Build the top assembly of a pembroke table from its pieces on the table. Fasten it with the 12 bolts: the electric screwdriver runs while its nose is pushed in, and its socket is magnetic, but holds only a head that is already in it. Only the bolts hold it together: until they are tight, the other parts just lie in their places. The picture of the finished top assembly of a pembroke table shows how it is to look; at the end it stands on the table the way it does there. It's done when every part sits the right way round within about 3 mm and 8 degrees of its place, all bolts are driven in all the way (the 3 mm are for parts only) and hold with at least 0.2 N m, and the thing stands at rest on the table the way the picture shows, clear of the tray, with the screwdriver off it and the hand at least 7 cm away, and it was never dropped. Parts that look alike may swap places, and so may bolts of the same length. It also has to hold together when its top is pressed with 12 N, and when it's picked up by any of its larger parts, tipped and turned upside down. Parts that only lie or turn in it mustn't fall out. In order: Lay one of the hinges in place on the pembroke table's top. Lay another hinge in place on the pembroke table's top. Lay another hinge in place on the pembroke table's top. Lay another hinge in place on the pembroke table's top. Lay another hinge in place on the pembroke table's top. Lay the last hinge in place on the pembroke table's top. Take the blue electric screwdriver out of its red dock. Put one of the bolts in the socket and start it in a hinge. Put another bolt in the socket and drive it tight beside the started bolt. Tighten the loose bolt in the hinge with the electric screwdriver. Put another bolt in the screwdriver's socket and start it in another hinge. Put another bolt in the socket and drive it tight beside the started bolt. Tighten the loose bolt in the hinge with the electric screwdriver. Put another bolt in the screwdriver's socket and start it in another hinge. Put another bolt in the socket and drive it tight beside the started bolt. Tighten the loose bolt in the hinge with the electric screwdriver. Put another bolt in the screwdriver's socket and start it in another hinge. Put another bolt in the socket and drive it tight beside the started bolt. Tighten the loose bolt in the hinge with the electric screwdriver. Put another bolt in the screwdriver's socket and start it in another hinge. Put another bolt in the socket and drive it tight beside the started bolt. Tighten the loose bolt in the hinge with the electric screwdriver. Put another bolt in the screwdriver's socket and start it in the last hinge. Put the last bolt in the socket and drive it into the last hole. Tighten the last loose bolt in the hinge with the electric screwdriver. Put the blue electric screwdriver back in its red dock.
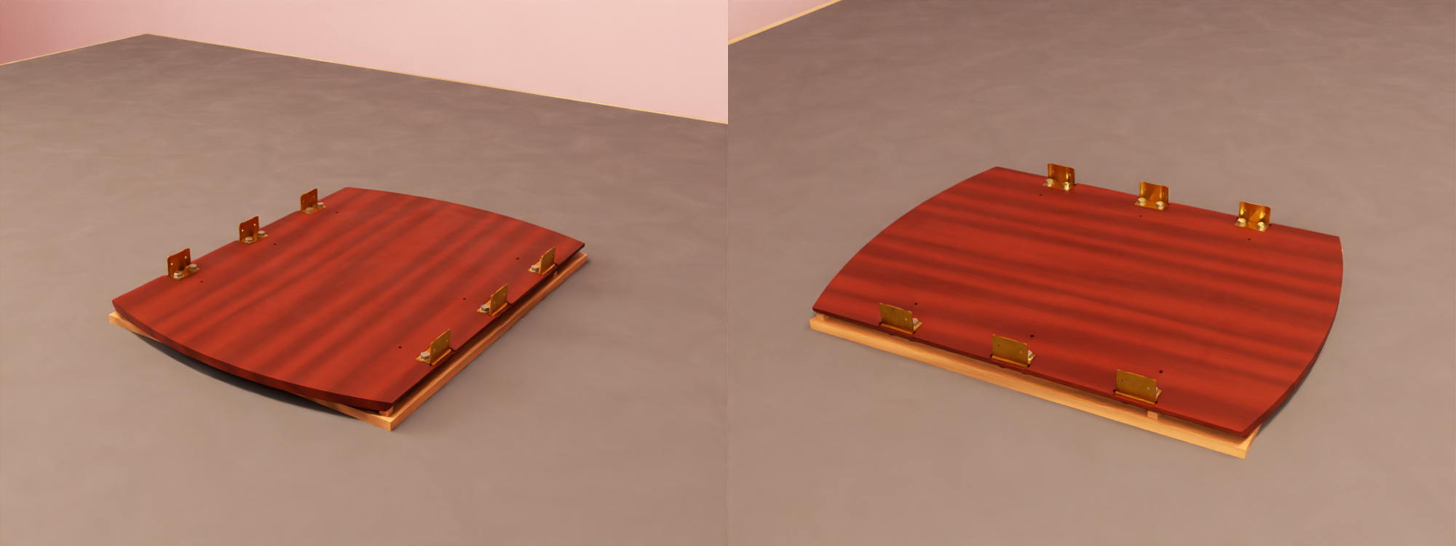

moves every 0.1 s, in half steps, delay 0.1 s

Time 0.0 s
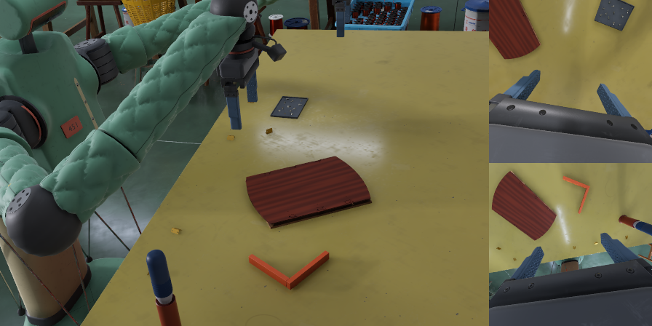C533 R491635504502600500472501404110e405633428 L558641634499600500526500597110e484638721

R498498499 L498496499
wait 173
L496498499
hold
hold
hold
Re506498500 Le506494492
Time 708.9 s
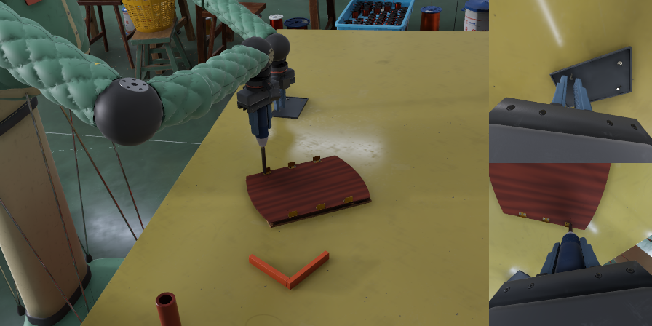C533 R497686576502600502425503434035e439607465 L510723678499600500578501562014e428623763

L498506499
L498504499501500498482
R497502497
R497498497
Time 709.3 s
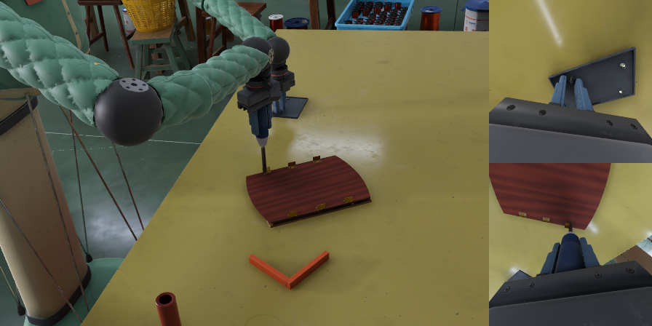C533 R497686576502600503425503434035e439607465 L510725679499600501579500562017e428624763

R495496497
R495496497
hold
hold
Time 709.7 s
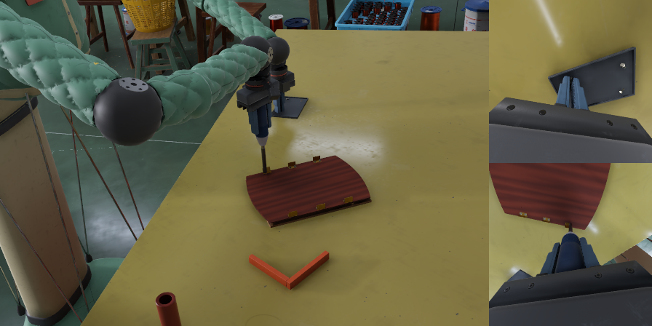C533 R497685576502600503425503434035e438607465 L510725679499600501579500562006e428624763

R496498499 L498490499500502500500
L499486498500508500500
L501484498500530500500
L501488498500554500500
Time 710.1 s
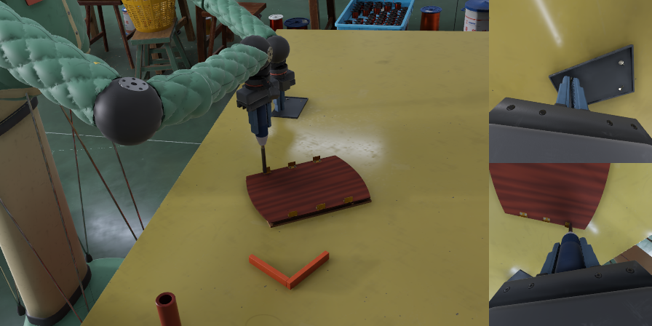C533 R497685576502600502425503434035e439607465 L511724678499600501582500558006e428624763

L501492498500570500500
L503496497500578500500
L503500497500562500500
L499506498500540500500
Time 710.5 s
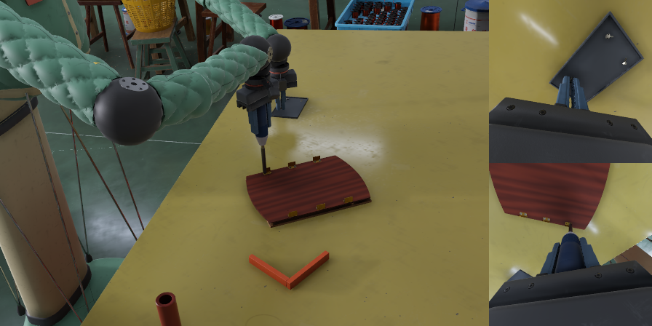C533 R497685576502600502425503434035e439607465 L512723678499600501600501510006e430622763

L498506499500520500500
L498504499500508500514
L498502499500500500504
hold
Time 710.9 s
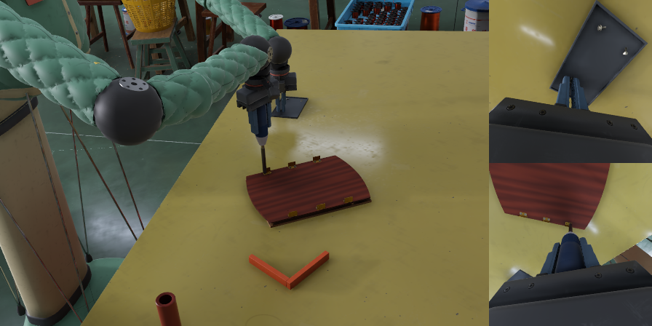C533 R497685576502600502425503434035e439607465 L512725678499600501600501497012e431622763

hold
hold
L498490499500498500500
L498484499500492500500
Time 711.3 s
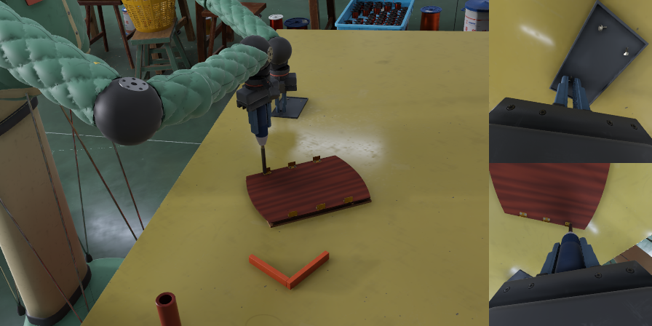C533 R497685576502600502425503434035e439607465 L512725678499600501600501498010e431622762

L498480501502476499500
L498478501502460499500
L499478502499438498500
L499478502499420498500
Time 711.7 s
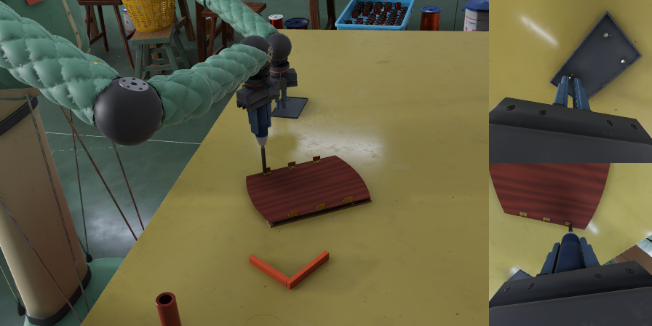C533 R497685576502600502425503434035e439607465 L512721678499600501598501519010e430622763

L497482503500408500500
L499484502500402500500e498514494
L499486502500400500500
L499486502500400500500
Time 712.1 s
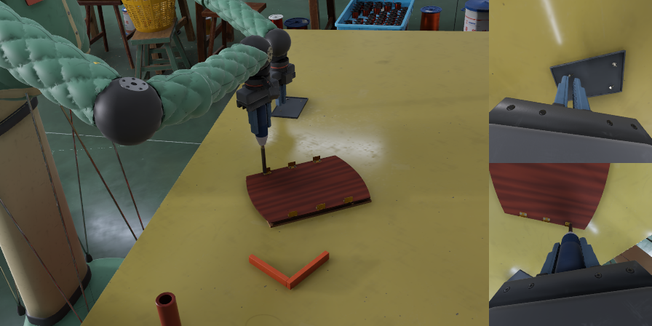C533 R496685576502600502425503434035e439607465 L512718679499600500563500578010e428622764

L499486502500402500500
L497488505500400500500
L497488505500400500500
L497488503500400500500
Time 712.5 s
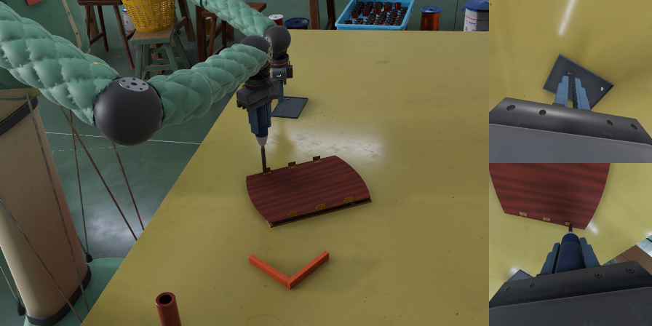C533 R497685576502600502425503434035e439607465 L511716679499600500494500600010e425624765

L499488502500400500500
L499490502500400500500
L499492502500400500500e494526487
L499492502500400500500
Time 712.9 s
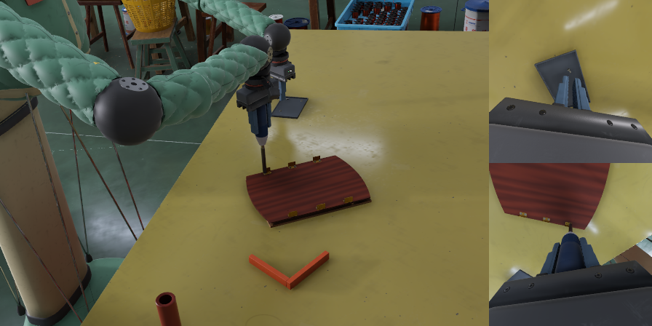C533 R497685576502600502425503434035e439607465 L512715679499600499428500570010e422628764

L499492502502412499500
L496494501502422499500
L498494501500444500500
L498494501500462500500
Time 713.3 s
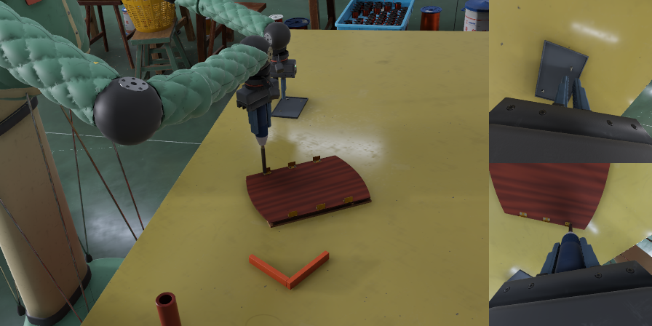C533 R497685576502600502425503434035e438607465 L512714680499600499401500515010e420632763

L498494501500480500500
hold
hold
hold
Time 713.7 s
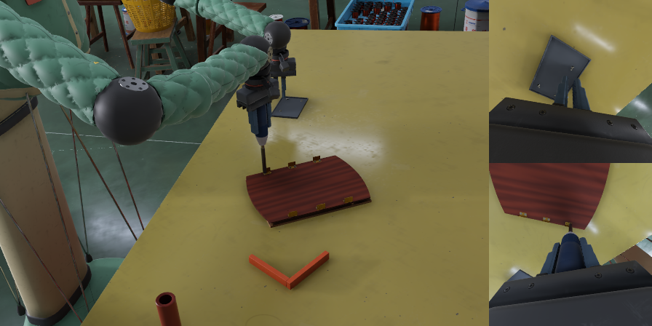C533 R497685576502600502425503434035e439607465 L513713680499600499400499502010e418634763

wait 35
R498502499 L498502499500502500500
R497504497 L498510499500504500500
R497508497 L498522499501506498500
R498510499 L498532501501508498500
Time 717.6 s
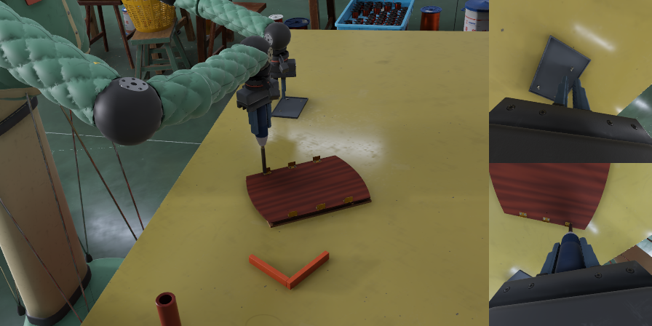C533 R497685576502600502425503434035e438607465 L512715680499600499400499504010e419634762

R498508499 L498536501500508500500
L496532499500506500500
R498502499 L498524499500504500500
R498498499 L498516499e509512489
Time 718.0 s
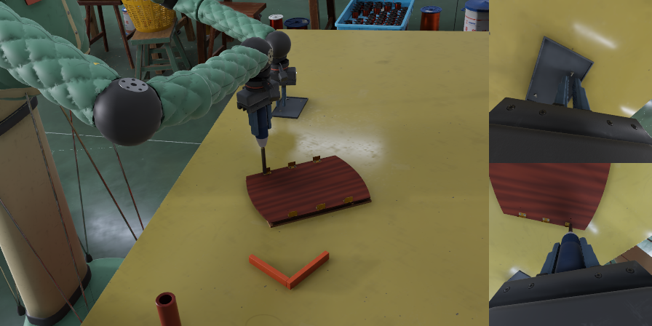C533 R497686576502600502425503434035e438607465 L512722680500600499400500509010e418637761

R497494497 L499508498
R497494497 L498502499
R498494499
hold
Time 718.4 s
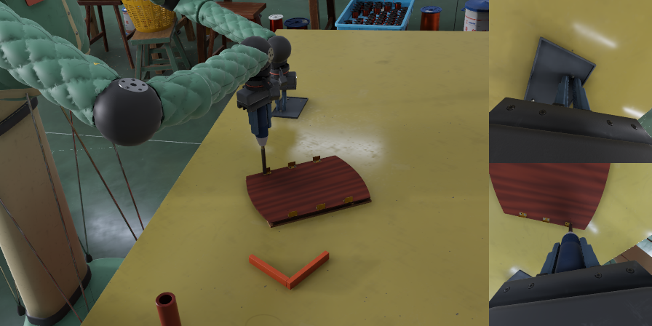C533 R497685576502600503425503434035e438607464 L512725680500600499401500510010e418638760

hold
L498498501
hold
hold
L498496499
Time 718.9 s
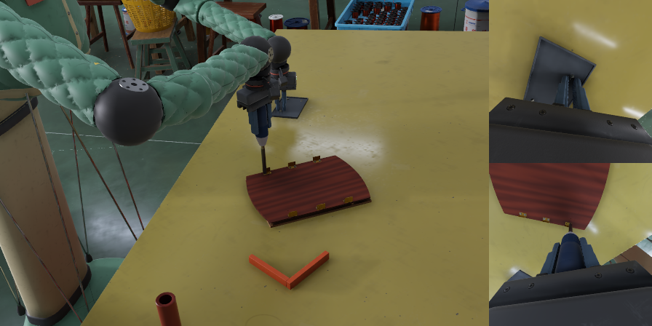C533 R497685576502600502425503434035e439607465 L512726680500600499401500510010e418638760

hold
hold
hold
hold
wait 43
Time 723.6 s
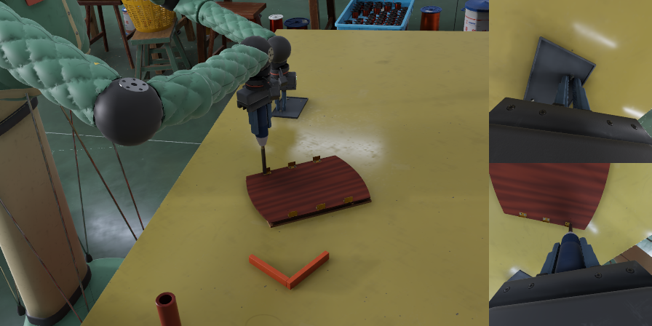C533 R497685576502600502425503434035e439607465 L512726680500600499401500510010e418638760

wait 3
L498496499500500500490
R497498497502500501500
R499500490507500502500
R502500479516500504500
R505500472522500506500
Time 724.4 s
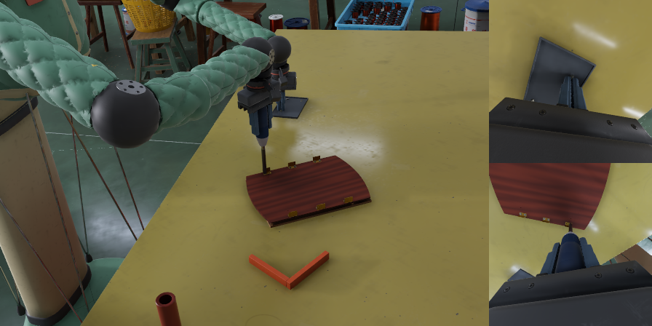C533 R497685575501600506425504434035e437607463 L512726680499600499401500510002e418638760

R506502469524500506500
R506502469522500506500
R505504472522500506500
R505504472521500507500
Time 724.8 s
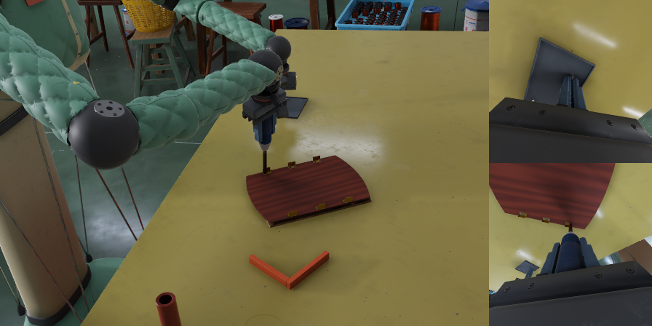C533 R499687569496597524424513436035e429612455 L512725680499600499401500510002e418638760

R503502474518500505500
R502500479514500505500
R500494485
R498492494
